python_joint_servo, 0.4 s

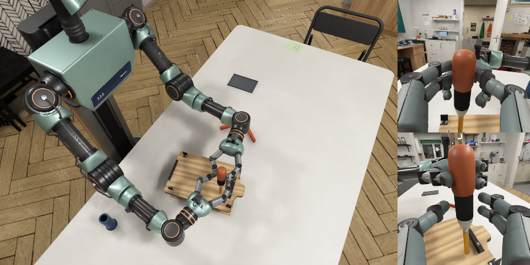R joints 43 10 48 96 -86 1, 667 -108 217, 19 98 -3, 98 -19 1, 44, tips 0 -31 146, 12 30 147, -12 30 147. L joints 45 -11 49 84 -74 3, 668 -97 260, 15 -99 4, -99 -15 0, 27, tips 0 22 144, 12 -22 146, -12 -22 146. Torso joints 671. Base. Camera 831 -444 1088, -32 46 -83, 86 51 -5
right.servo_j([0.744, 0.181, 0.842, 1.677, -1.499, 0.011])
right.gripper.move(0.044)
right.move_thumb(0.000, -0.031, 0.146)
right.move_index(0.012, 0.030, 0.147)
right.move_middle(-0.012, 0.030, 0.147)
left.servo_j([0.787, -0.188, 0.850, 1.462, -1.290, 0.060])
left.gripper.move(0.027)
left.move_thumb(0.000, 0.022, 0.144)
left.move_index(0.012, -0.022, 0.146)
left.move_middle(-0.012, -0.022, 0.146)
torso.move(0.671)
base.move(0.000, 0.000, 0.000)

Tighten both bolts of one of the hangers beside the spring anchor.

right.servo_j([0.743, 0.182, 0.844, 1.677, -1.499, 0.012])
left.servo_j([0.786, -0.188, 0.853, 1.462, -1.290, 0.061])
left.gripper.move(0.012)
left.move_thumb(0.000, -0.010, 0.129)
left.move_index(0.012, 0.004, 0.135)
left.move_middle(-0.012, 0.004, 0.135)
